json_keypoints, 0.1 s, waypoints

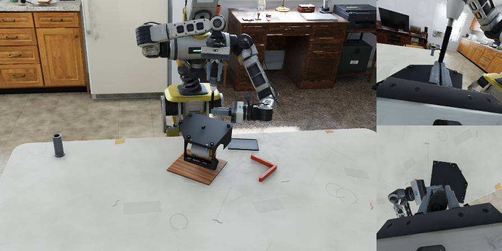R 460 -17 423, 33 -9 -94, -29 -96 -1, 30. L 457 -5 273, -30 -95 -4, -95 30 0, 3. Base. Camera 1886 -377 1037, -85 16 -49, 17 99 3
{"right": {"points": [421.2, -5.5, 535.8, 467.7, 7.3, 423.1, 453.1, -40.6, 422.8]}, "left": {"points": [493.3, 109.2, 278.1, 446.4, -1.7, 273.4, 468.0, -8.5, 273.5]}, "base": [0.0, 0.0, 0.000]}

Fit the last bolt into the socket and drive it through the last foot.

{"right": {"points": [421.5, -5.1, 531.9, 462.8, -6.8, 418.8, 457.0, -26.0, 418.7]}, "left": {"points": [493.6, 109.2, 277.4, 445.9, -1.5, 275.2, 469.6, -9.0, 275.3]}, "base": [-0.3, -0.1, 0.000]}
